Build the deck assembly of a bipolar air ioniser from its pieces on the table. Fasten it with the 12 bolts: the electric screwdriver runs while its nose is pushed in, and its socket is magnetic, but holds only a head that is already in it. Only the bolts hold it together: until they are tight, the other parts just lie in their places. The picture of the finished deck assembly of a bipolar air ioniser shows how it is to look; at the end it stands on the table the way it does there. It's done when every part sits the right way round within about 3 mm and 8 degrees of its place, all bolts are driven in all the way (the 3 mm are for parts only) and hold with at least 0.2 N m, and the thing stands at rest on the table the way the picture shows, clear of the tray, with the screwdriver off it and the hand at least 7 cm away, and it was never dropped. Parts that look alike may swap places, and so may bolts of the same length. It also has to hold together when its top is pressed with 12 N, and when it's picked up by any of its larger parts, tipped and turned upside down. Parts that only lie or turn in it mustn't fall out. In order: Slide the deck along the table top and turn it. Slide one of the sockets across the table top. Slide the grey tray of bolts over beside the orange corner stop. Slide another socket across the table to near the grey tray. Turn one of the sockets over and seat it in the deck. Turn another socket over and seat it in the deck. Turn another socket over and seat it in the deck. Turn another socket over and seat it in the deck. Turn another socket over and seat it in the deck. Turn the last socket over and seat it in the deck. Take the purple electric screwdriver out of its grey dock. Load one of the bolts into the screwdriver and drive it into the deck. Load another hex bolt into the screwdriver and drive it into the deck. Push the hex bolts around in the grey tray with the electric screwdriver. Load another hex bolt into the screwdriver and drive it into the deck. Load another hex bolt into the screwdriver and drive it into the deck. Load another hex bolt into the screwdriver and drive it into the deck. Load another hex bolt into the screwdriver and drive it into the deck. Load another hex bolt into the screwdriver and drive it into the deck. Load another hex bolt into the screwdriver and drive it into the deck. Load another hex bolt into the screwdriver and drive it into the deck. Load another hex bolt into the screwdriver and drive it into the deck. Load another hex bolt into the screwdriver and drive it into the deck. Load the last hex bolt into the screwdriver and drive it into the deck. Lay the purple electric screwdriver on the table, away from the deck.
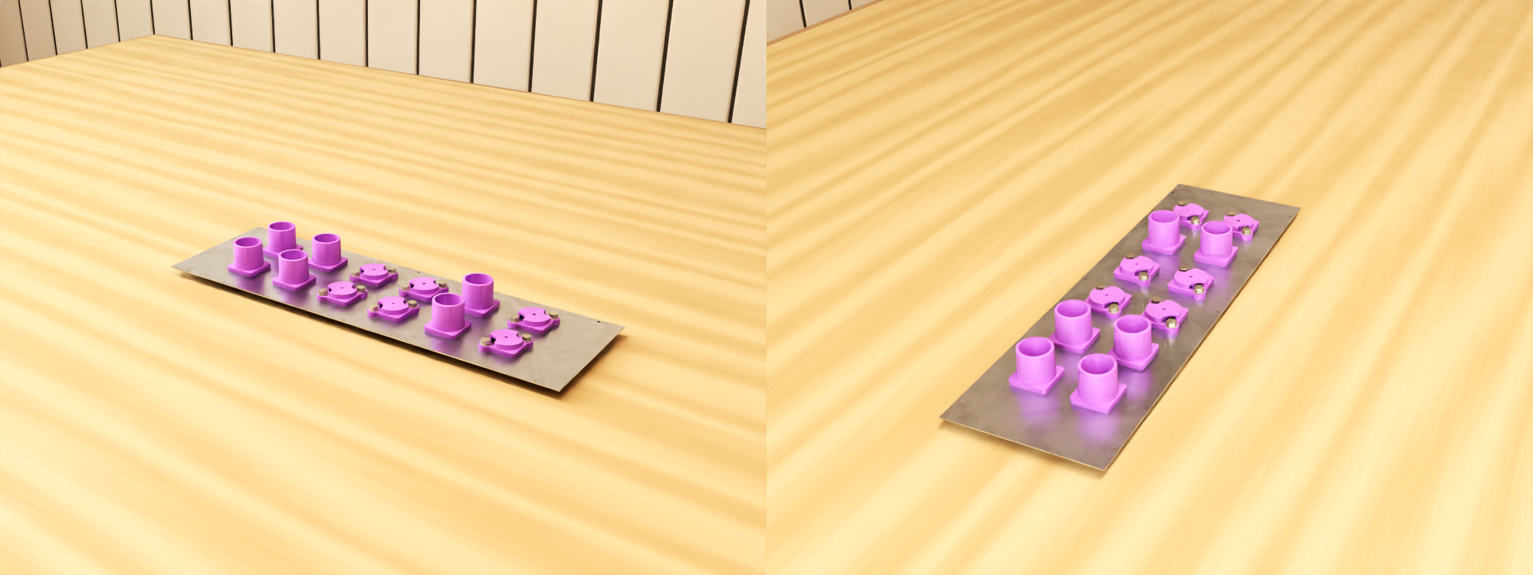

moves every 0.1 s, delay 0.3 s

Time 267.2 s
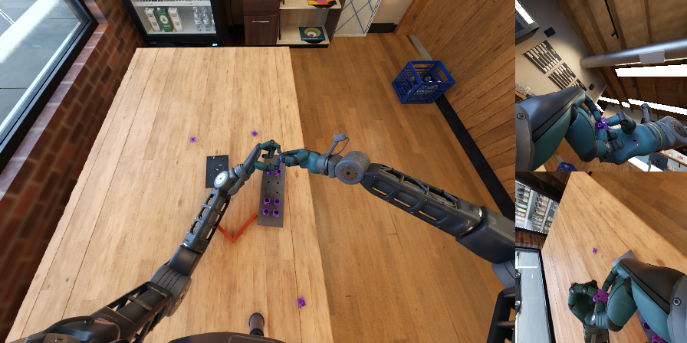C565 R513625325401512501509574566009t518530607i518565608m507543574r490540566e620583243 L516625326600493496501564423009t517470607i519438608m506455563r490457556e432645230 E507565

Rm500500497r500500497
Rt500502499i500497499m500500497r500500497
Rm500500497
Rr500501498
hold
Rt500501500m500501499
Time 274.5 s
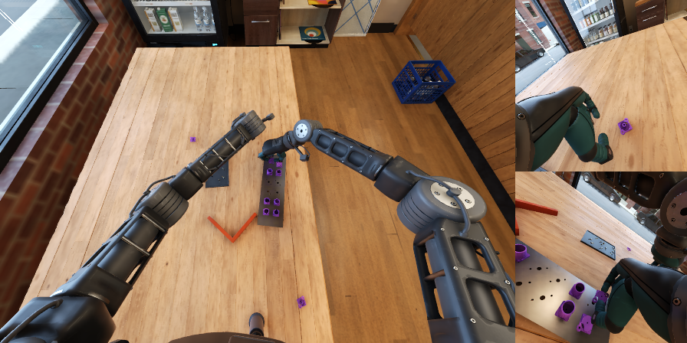C565 R510661341500600500401500512008t517530606i518563608m507544567r490541560e584585273 L484660375514599511562500422019t517477606i517429608m506456574r490460566e433613281 E507565

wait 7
R500500500500499500500
hold
hold
hold
hold
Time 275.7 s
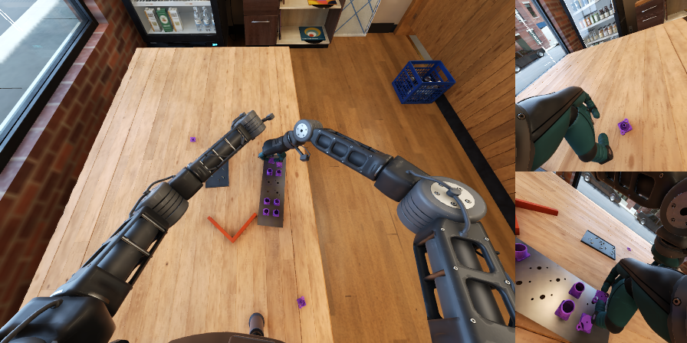C565 R510661341500600500401500511008t517530606i518563608m507544567r490541560e584585273 L484660375514599511562500422019t517477606i517429608m506456574r490460566e433613281 E507565

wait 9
Rt501502499
hold
hold
Rt500502499
hold
hold
hold
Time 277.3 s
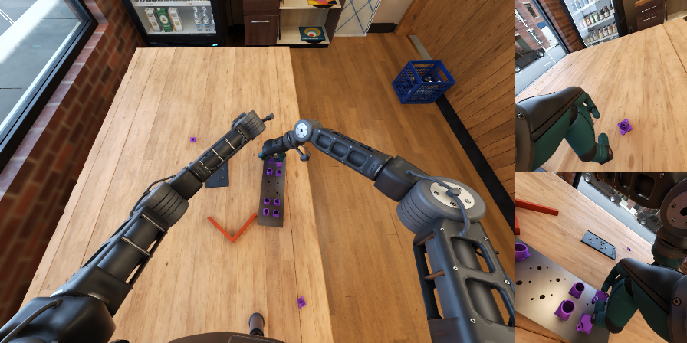C565 R510661341500600500401500511008t518530606i518563608m507544567r490541560e584585273 L484660375514599511562500422019t517477606i517429608m506456574r490460566e433613281 E507565

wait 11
R500501500
R499506500499501498500
R499511500497501495500
R498512499497501494500
R499511499497501495500
R500507500498500497500
hold
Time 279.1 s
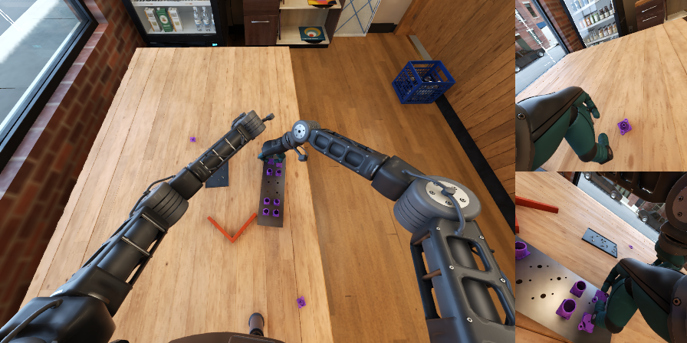C565 R510664341505600497401505512008t518530606i518563608m507544567r490541560e580586274 L484660375514599511562500422019t517477606i517429608m506456574r490460566e433613281 E507565

hold
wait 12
R500501500
R499502500
R499503500499499500500
hold
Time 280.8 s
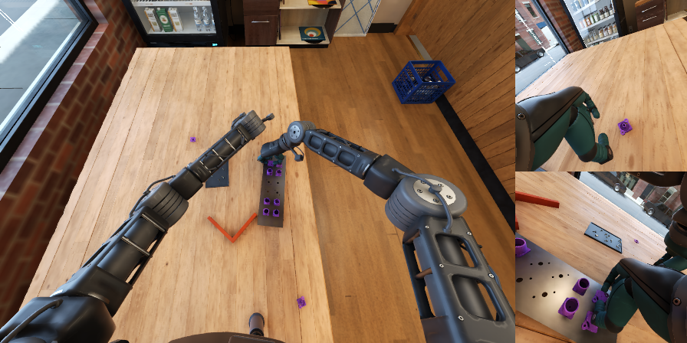C565 R510667340508600495401509512008t518530606i518563608m507544567r490541560e578586275 L484660375514599511562500422019t517477606i517429608m506456574r490460566e433613281 E507565

R500501500
R500500500499500501500
R500501500497500501500
R500501501495500500500
R500501501493500500500
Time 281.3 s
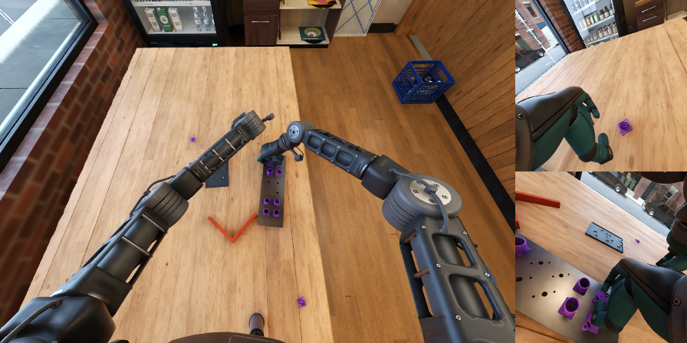C565 R510668340508599494401509511008t518530606i518563608m507544567r490541560e577587275 L484660375514599511562500422019t517477606i517429608m506456574r490460566e433613281 E507565

R500501500493500501500i501497499
hold
Rt500502499
Ri500498500
Rt500502500
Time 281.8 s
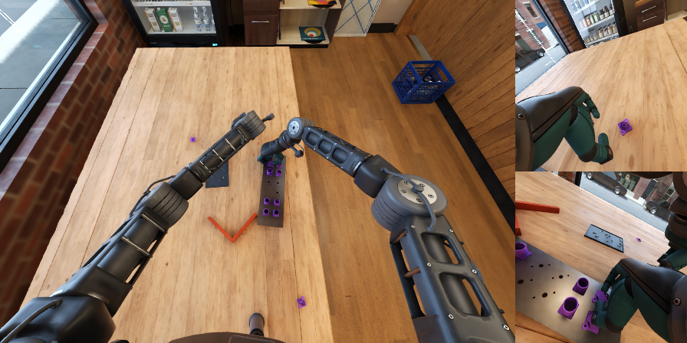C565 R510668340506598484401508510007t518531606i518561607m507544567r490541560e571589275 L484660375514599511562500422019t517477606i517429608m506456574r490460566e433613281 E507565

Ri500497499
Rt500502499
Rt500502499i500498500
Rm500500501
Rt500501500i500500501r500500501
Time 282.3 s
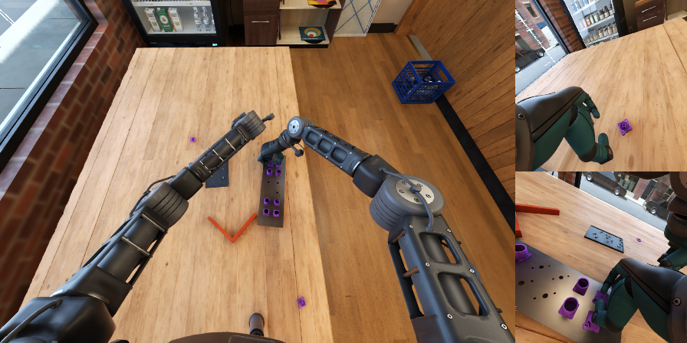C565 R510668340506598484401508510004t518532606i518559607m507544567r490541560e571589275 L484660375514598511562500422019t517477606i517429608m506456574r490460566e433613281 E507565

Rm500499502
Rm500499502r500500502
Rm500500502
Rm500500502r500499502
Ri500503501
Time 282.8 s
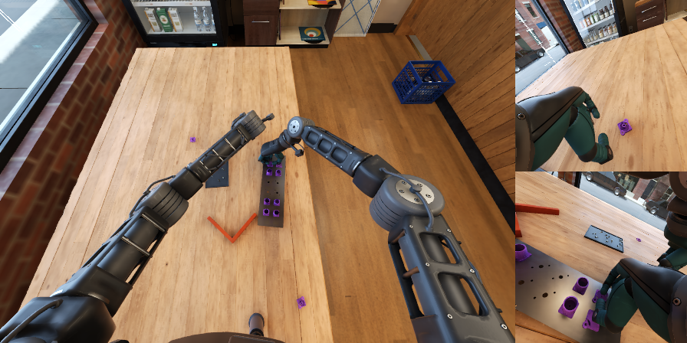C565 R510668340506598484401508510002t518533606i519558607m507544569r490541561e571589275 L484660375514598511562500422019t517477606i517429608m506456574r490460566e433613281 E507565

Ri500500501m499500502r500500502
hold
Rr500500501
Rm500500501
hold
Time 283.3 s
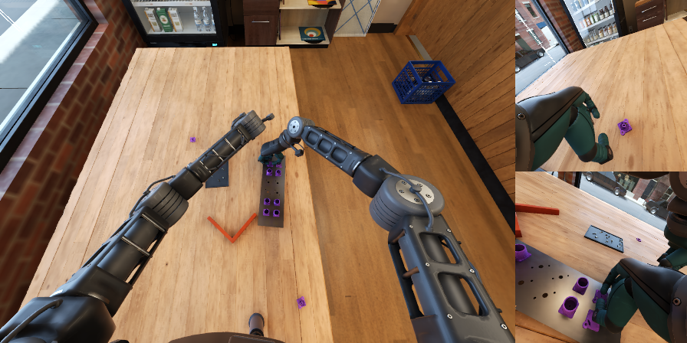C565 R510668340506598484401508510002t518533606i519558607m506543572r490541564e571589275 L484660375514598511562500422019t517477606i517429608m506456574r490460566e433613281 E507565

hold
hold
Ri499503500
Ri499500500r500500501
Ri499503500
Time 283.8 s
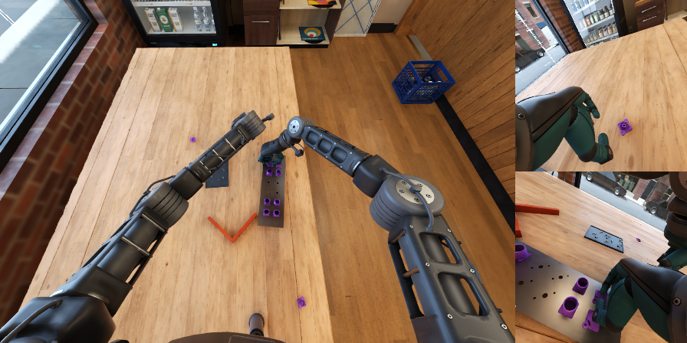C565 R510668340506598484401508510002t518533606i519558607m506543573r490541564e571589275 L484660375514598511562500422019t517477606i517429608m506456574r490460566e433613281 E507565

Ri500499501
Ri500502501
Rm500500501
hold
hold
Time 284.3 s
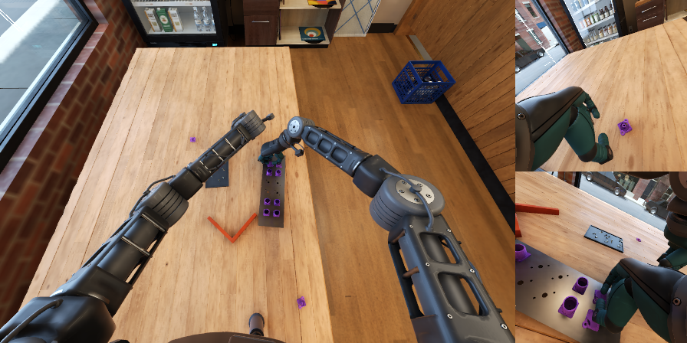C565 R510668340506598484401508510003t518533606i519559607m506543572r490541565e571589275 L484660376514598511562500422019t517477606i517429608m506456574r490460566e433613281 E507565

hold
hold
hold
R500501500
hold
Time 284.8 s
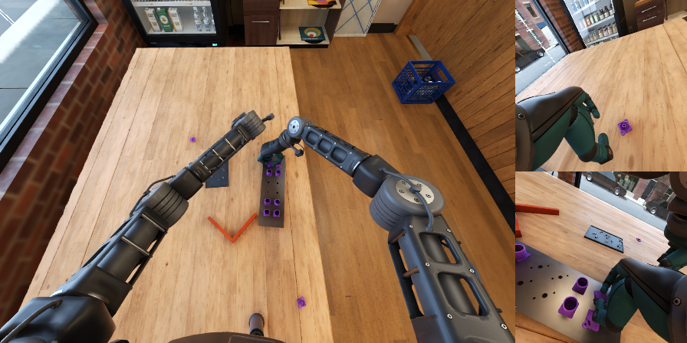C565 R510668340506598484401508510003t518533606i519560608m506543573r490541565e571589275 L484660375514598511562500422019t517477606i517429608m506456574r490460566e433613281 E507565

Ri500498500
Ri499500500
Ri500498500
Ri500501500
hold
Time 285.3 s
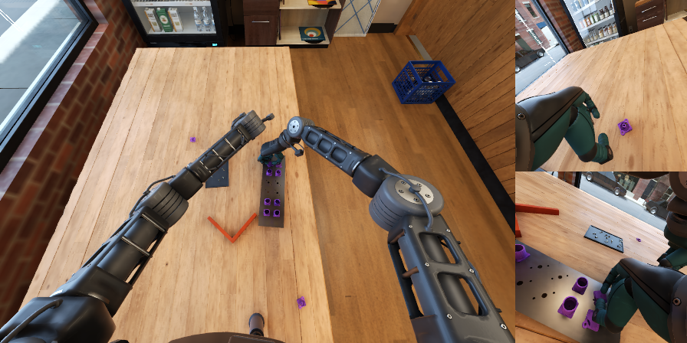C565 R510668340506598484401508510003t518533606i519560608m506543573r490541565e571589275 L484660375514599511562500422019t517477606i517429608m506456574r490460566e433613281 E507565

hold
hold
Ri499501501
hold
Ri500498501
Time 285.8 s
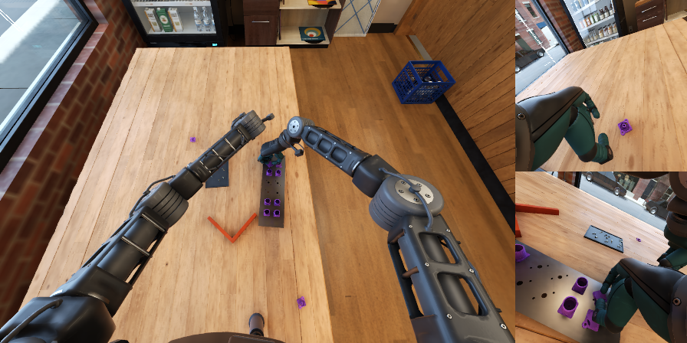C565 R510668340506598484401508510003t518533606i519560607m506543573r490541565e571589275 L484660375514598511562500422019t517477606i517429608m506456574r490460566e433613281 E507565

R500501499500501499500
R500501499500503497500
R501501499501505496500
R502501500501504497500i499501500
R502501500500502498500t500497500i499505500 L502501501
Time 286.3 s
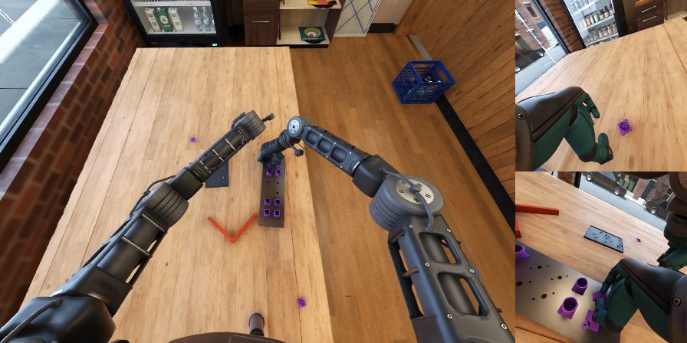C565 R509668340507598484401509511002t518533606i519559608m506543573r490541565e572588276 L484660375514599511562500422019t517477606i517429608m506456574r490460566e433613281 E507565

R501501500500501499500t499494502i498508500m500500501r500500501 L509506506
R501499500t499495501 L517511512
R501492500t499494500i498509501e502492502 L519515513
R500485502t500495499i499509501 L515517511
R500480506t500496500i499505501 L508516506
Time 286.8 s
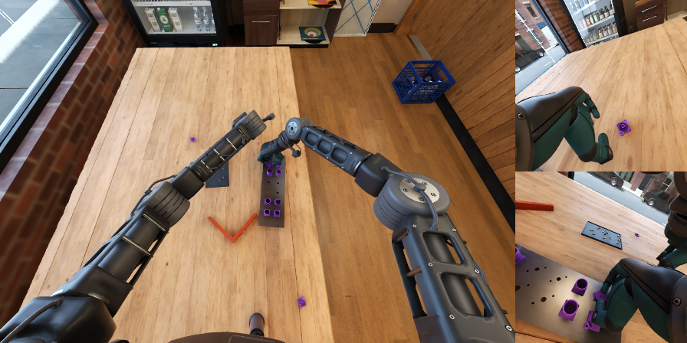C565 R510668340510598484402513516009t517529607i518563606m506543574r490541566e573587276 L486662377514599510562500422019t517477606i517429608m506456574r490460566e439611282 E507565

R500479507t500498500i500501500 L502514501e506496501
R500486505 L500508499
hold
hold
R500500500
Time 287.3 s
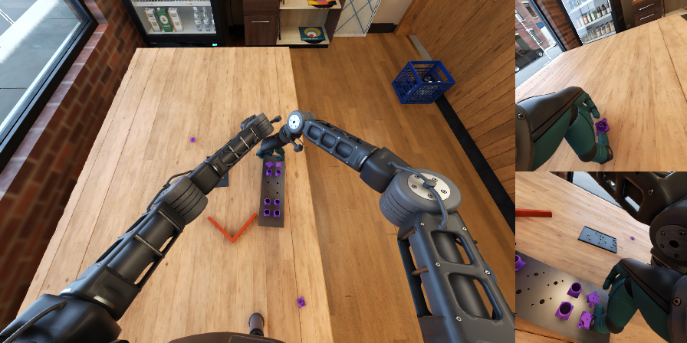C565 R510659342510598484402513516019t517523606i517571608m506543574r490541566e574582277 L492670381513599511562500422019t517477606i517429608m506456574r490460566e447607283 E507565

hold
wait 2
L500501500
hold
L500501500t501491500i501509500
Lt500488500i501512500
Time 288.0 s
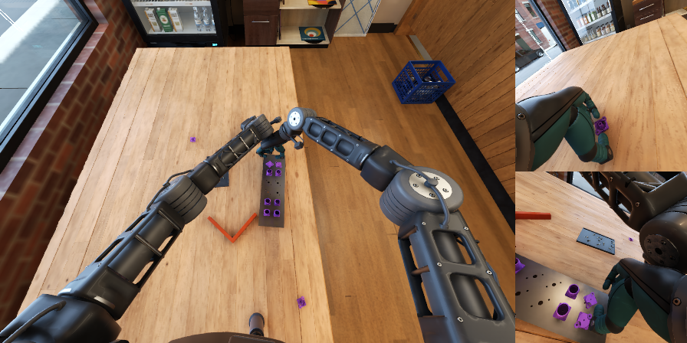C565 R510659343510598484402513516019t517523606i517571607m506543574r490541566e573582277 L492670381514599511562500422019t517477606i517429608m506456574r490460566e447607283 E507565

Lt500490500i501510500
L500500500t500499500i500500499
Lt500503498i500502497m500500499r500500499
Lt500501498i501505497m500500497r500500497
Li501504498
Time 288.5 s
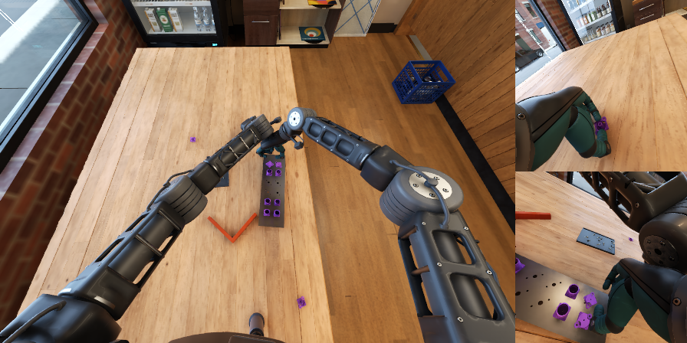C565 R510659343510598484402513516019t517523606i517571607m506543574r490541566e573582277 L492670381514598511562500422009t517470607i518437609m506456574r490460566e447607283 E507565

Lt501496499i501504499m500500497r500500497
Lm500500497r500500497
Li500504500m500500497r500500497
Li500505499m500500497r500500497
Lm500500497r500499497e507507493
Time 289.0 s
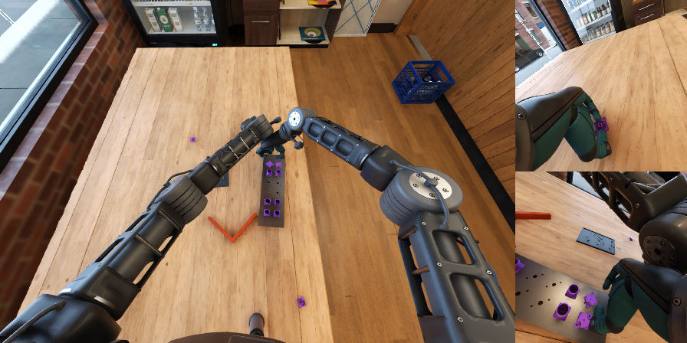C565 R510659343510598484402513516019t517523606i517571607m506543574r490541566e573582277 L492671381514598511562500422009t518471606i518438607m507456570r490460562e447607283 E507565

Lm500500497r500499497
Lm500500497
Lm500500497r500499498
Lm500499498
Lt499498498r500499499
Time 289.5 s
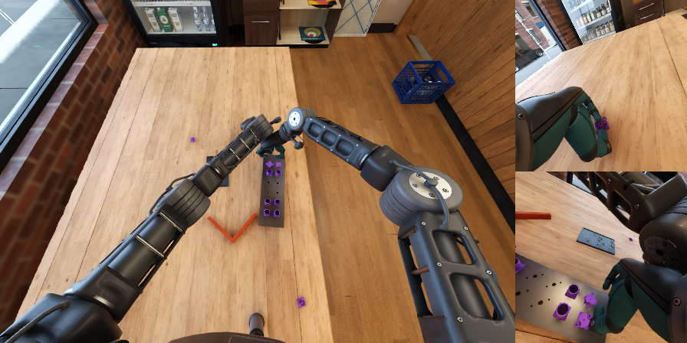C565 R510659343510598484402513516019t517523606i517571607m506543574r490541566e573582277 L492671381514599510562500422008t518470606i518438608m507456565r490459557e449608282 E507565

Lm500499499r500499499
hold
hold
hold
hold
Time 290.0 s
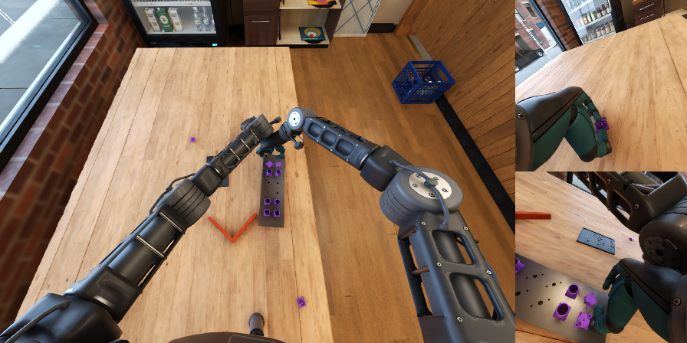C565 R510659343510598484402513516019t517523606i517571607m506543574r490541566e573582277 L492671381514599511562500422009t518470606i518438608m507455562r490457555e449608281 E507565

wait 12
Lt499498499
hold
Li501506497
hold
Lt499498498
hold
hold
hold
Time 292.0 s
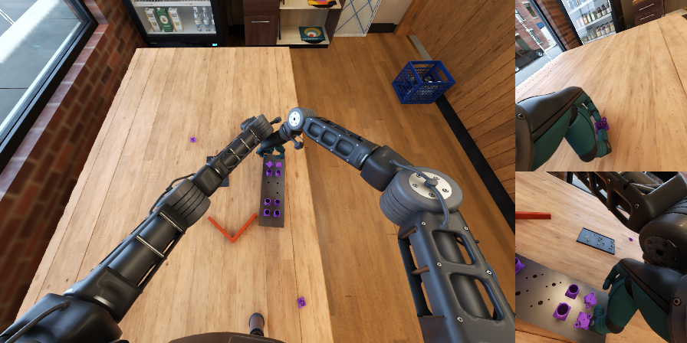C565 R510659343510598484402513516019t517523606i517571607m506543574r490541566e573582277 L492670381514598511562500422009t518470607i518438608m507455562r490457555e449608282 E507565

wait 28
Lt498498498
hold
hold
hold
hold
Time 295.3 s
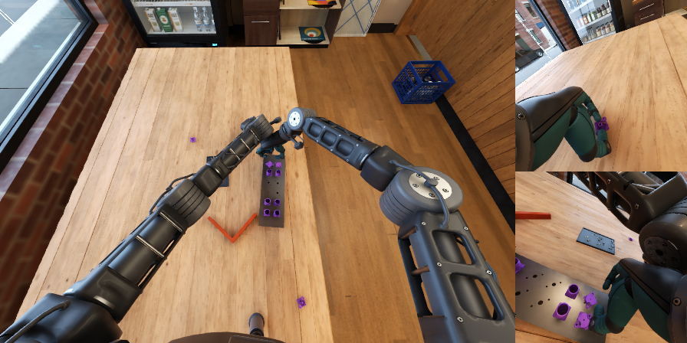C565 R510659343510598484402513516019t517523606i517571607m506543574r490541566e573582277 L492671381514598511562500422009t517470606i518438608m507455562r490457555e449608282 E507565

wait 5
Lt499498498
hold
hold
Li501505498
hold
hold
Lt500498499
hold
hold
hold
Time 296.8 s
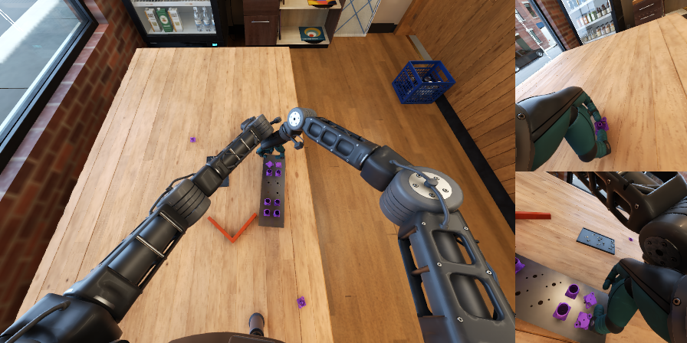C565 R510659343510598484402513516019t517523606i517571607m506543574r490541566e573582277 L492671381514599511562500422009t517471606i518438608m507455562r490457555e449608282 E507565

hold
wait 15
R503498498500504499500 L500493500
R507495494501512499500 L500479499e486498505
R511492491502517500500 L500470495501504500500
R512490490503518500500 L499471488501511501500
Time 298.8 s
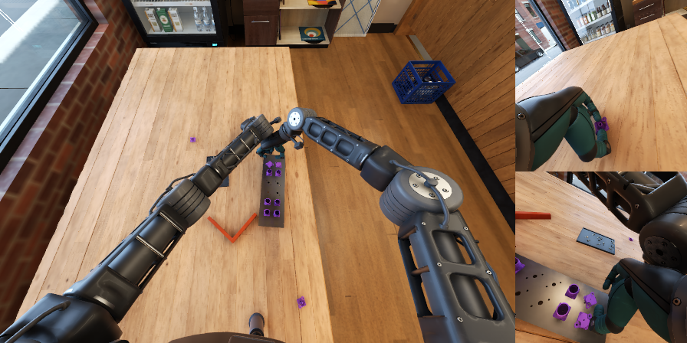C565 R510659342510598484403513519019t517523606i517571607m506543574r490541566e575582277 L491670381514599510562500422009t517470607i518438608m507455562r490457555e449609282 E507565

R512490490502518500500e528476491 L498478481500515502500
R511490489502518500500 L498485479500517502500
R512490491502518499500 L499488480500517502500
R512490491502519499500 L499490479499517502500
R512490491502519499500 L499490479500517502500e476510491
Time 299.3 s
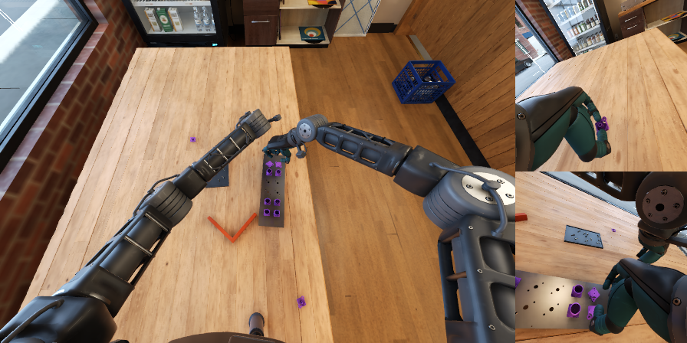C565 R516653337506599486414512550019t517523606i517571607m506543574r490541566e591571272 L491656374513599509546502411009t517470607i518438608m507455562r490457555e433613281 E507565

R511490490502518500500 L499490479500517502500t500497498
R511490490502518500500 L500491478500517502500
R511490490502519499500 L500491479500517502500
R511491490502519499500 L499491479500517502500
R511491490502519499500 L499491479500517502500
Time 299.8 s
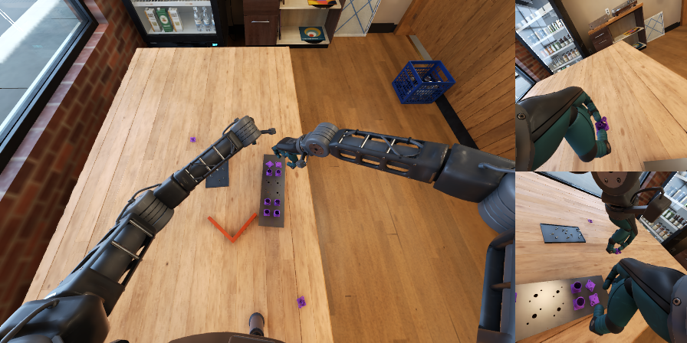C565 R523648332502599489436510577019t517523606i517571607m506543574r490541566e599557267 L490651362512599506515504401009t518470607i518438608m507455562r490457555e419618276 E507565

R511491490501518500500e509492491 L500491478500517502500
R511491490502518500500 L500490479499517502500
R511491490502519499500 L499490479499517502500
R511490491502519499500 L498489479500517502500
R511491491502518500500 L498490479500517502500
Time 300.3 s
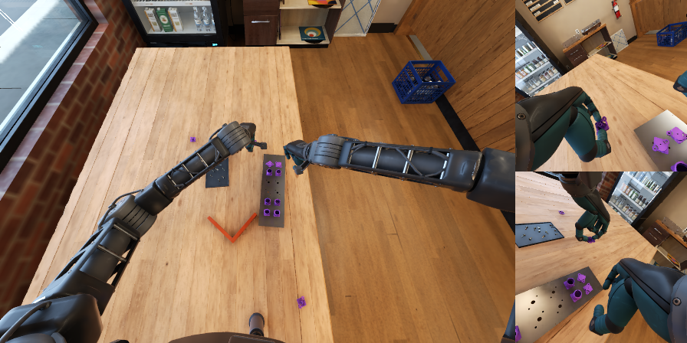C565 R529643327500600492466507594019t517523606i517571607m506543574r490541566e604551262 L490646350509600503483504402009t518470607i518438608m507455562r490457555e408618273 E507565

R511491490501518500500 L500491479500517502500e483491497
R510491491500518501500 L501491479500517501500
R508491493499518504500 L500490480500517500500
R508492494498517506500 L500490480500517498500
R507491494497516508500e508498491 L502489480500516495500
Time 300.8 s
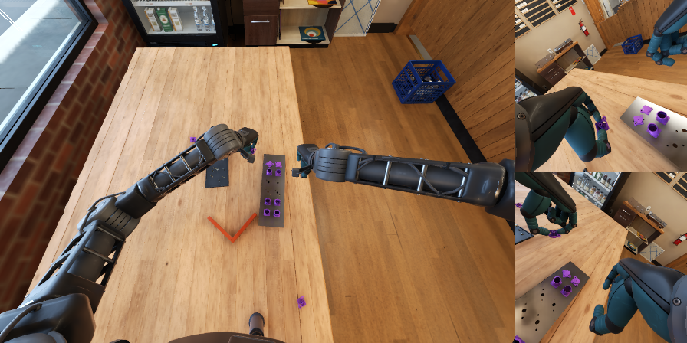C565 R535637322496600496504505600019t517523606i517571607m506543574r490541566e608551258 L490640338506600501449504414009t518470607i518438608m507455562r490457555e399614272 E507565

R506491496497514510500 L503490482500514492500
R505493498496513512500 L504491486500511488500
R503494500495512513500 L506492489499508485500
R501495501495510514500 L508494491499506484500
R501495501496509515500 L508495494499504484500
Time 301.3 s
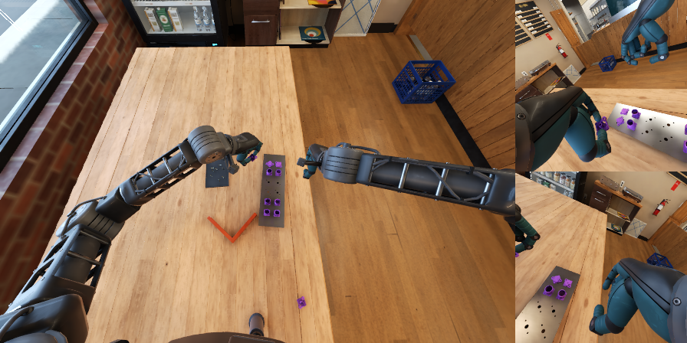C565 R541634315479598494529512595019t517523606i517571607m506543574r490541566e617552249 L495636325517598500431512429009t518470607i518438608m507455562r490457555e394615264 E507565

R501495502496508516500 L508496496498503483500
R500496502495507517500e509505489 L508496498498502482500
R499497503495506517500 L508497499498500483500
R499497503495506517500 L508498500498499483500
R498498503495506517500 L508499499498499483500
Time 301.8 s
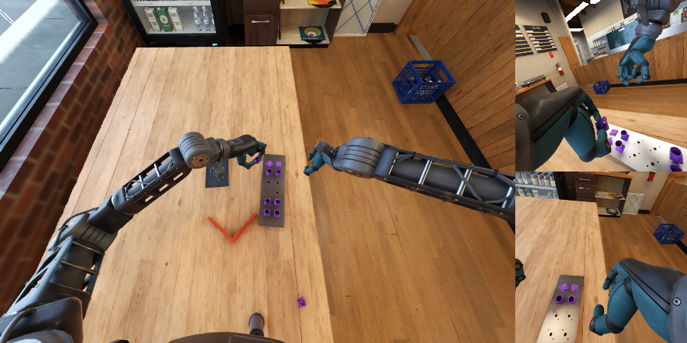C565 R540631316451587491538531587019t517523606i517571607m506543574r490541566e622556243 L501633322546588495432532434009t518470607i518438608m507455562r490457555e390619257 E507565

R498498503495506517500 L508498499498499483500t500497497
R498498503496506517500 L508498500498499482500
R498498502496506517500 L508498502498499482500
R497498501495505517500 L509499501498499483500i501505499
R498498502495505517500 L509499501498498483500
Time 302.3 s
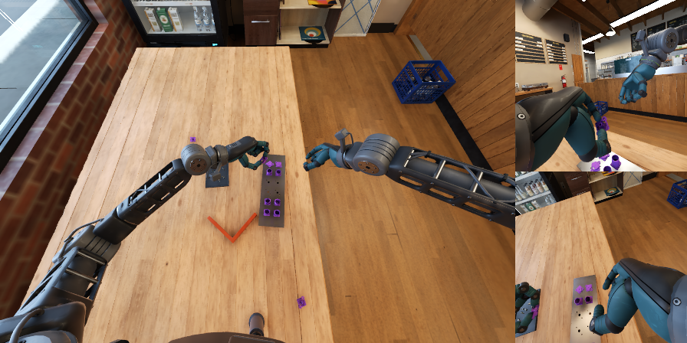C565 R534628322425566491534550580019t517523606i517571607m506543574r490541566e623560242 L502629325572569493447549431009t518470607i518438608m507455562r490457555e388624253 E507565

R498498503496506517500 L509499501498498483500
R497499502496506517500 L510500500498499483500t499498498
R496499502495506517500 L510500500498499483500
R495499502495506517500 L510500501497498483500i501506497
R493499503496506517500 L510500501497498483500t500499499
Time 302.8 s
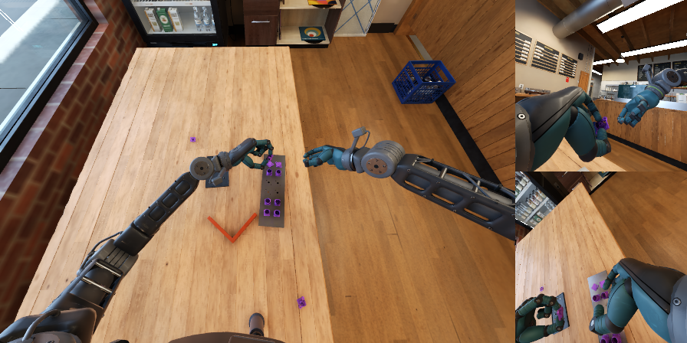C565 R532626323408538496523565572019t517523606i517571607m506543574r490541566e625567238 L508628326590542493466560428008t518469606i518437609m507455562r490457555e400635244 E507565

R488499503496505515500e498512502 L509500500498498483500e537513482
R480500502496504512500 L509499500498498483500
R475500502498503508500 L509498501498499483500
R475502501 L510499501498499483500
R482501500500500501500 L508500500498499487500
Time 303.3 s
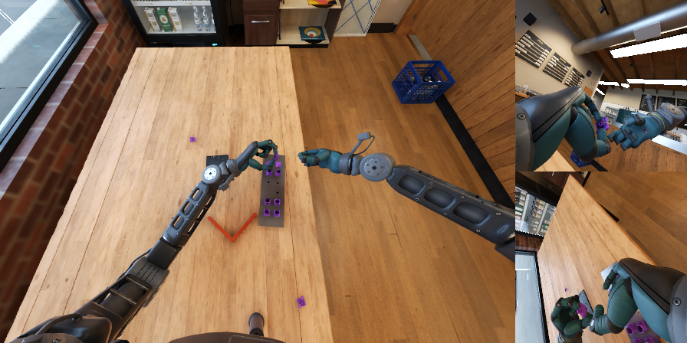C565 R526624325401510503510576564019t517523606i517571607m506543574r490541566e624574238 L513626326599511495489564424009t518470606i518437609m507455562r490457555e420644233 E507565

R491501499 L505500500499499494500
hold
R499500500 L499500500
Li501506497
hold
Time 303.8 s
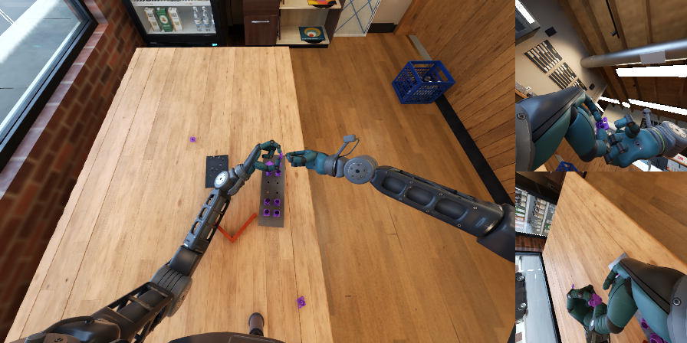C565 R518625325400507504508577564019t517523606i517571607m506543574r490541566e622575243 L516625326600493496502563423009t518470606i518437609m507455562r490457555e433645229 E507565

hold
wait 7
Lt500499499
Li501506496
hold
hold
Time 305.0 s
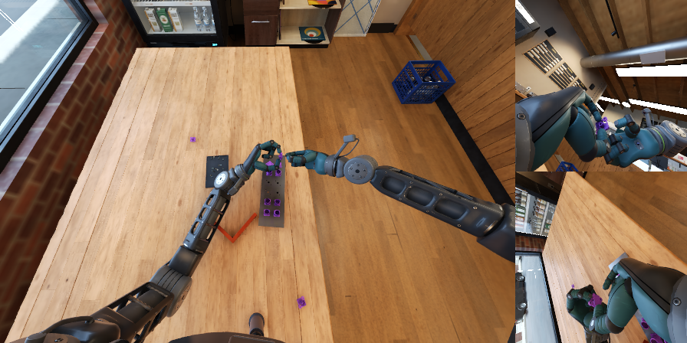C565 R518625325400507504508577564019t517523606i517571607m506543574r490541566e622575243 L516625326600493496501563423009t518470606i518438609m507455562r490457555e433645229 E507565

hold
hold
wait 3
Li500505498
hold
hold
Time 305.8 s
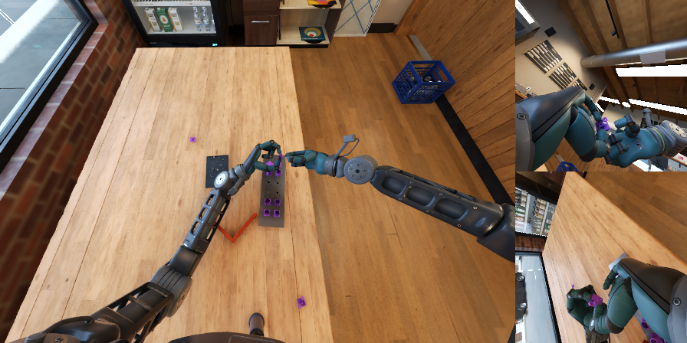C565 R518625325400507504508577564019t517523606i517571607m506543574r490541566e622575243 L516625326600493496501563423009t518470606i518438608m507455562r490457555e433645229 E507565

hold
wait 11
R500500500500500501500
R497501500500501505500
R494501500501501510500t500501500
R492501500501501511500i500499500
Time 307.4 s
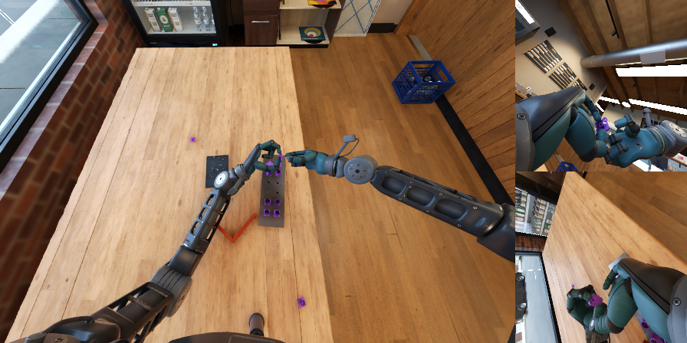C565 R518625325400506504507577564019t517523606i517571607m506543574r490541566e622575243 L516625326600493496501563423009t518470606i518438608m507455562r490457555e433645229 E507565

R492501500501501509500
R491500501501501505500t500502499i500498499m500500499r500500499
R492499501500500502500t500503499i500498499m500500497r500500497
R495499500
Ri500498500m500500497r500500497
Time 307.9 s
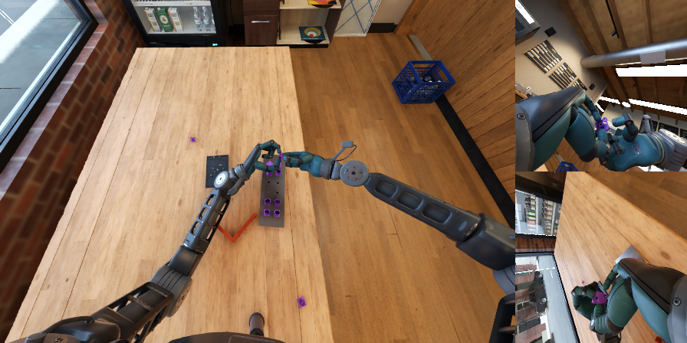C565 R514625325401491505497576565017t517524606i517570607m506543574r490541566e621586241 L516625326600493496501563423009t518470606i518438608m507455562r490457555e433645229 E507565

Rm500500497r500500497
Rm500500497
Rt500501500i500499500r500501498
Rt500502500i500498500m500501498
hold
